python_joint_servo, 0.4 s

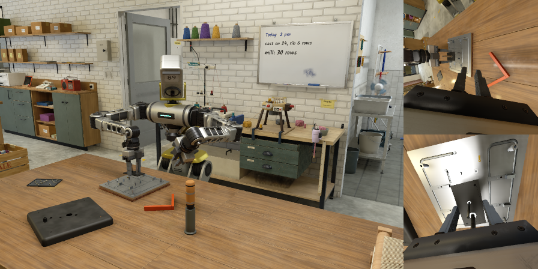R joints 86 20 -94 106 82 -83 0, 385 -8 84, 5 5 -100, -100 6 -5, 54. L joints 82 59 -73 71 128 -105 -4, 442 296 210, -30 -64 -71, 30 64 -71, 20. Torso joints 344. Base. Camera 1572 1087 666, -84 -49 -24, -50 86 0
right.servo_j([1.494, 0.345, -1.640, 1.846, 1.429, -1.450, -0.004])
right.gripper.move(0.054)
left.servo_j([1.431, 1.025, -1.278, 1.242, 2.240, -1.836, -0.071])
left.gripper.move(0.020)
torso.move(0.344)
base.move(0.000, 0.000, 0.000)

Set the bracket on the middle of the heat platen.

right.servo_j([1.462, 0.364, -1.696, 1.823, 1.432, -1.444, 0.027])
right.gripper.move(0.044)
left.servo_j([1.429, 1.026, -1.279, 1.244, 2.239, -1.834, -0.073])
torso.move(0.345)
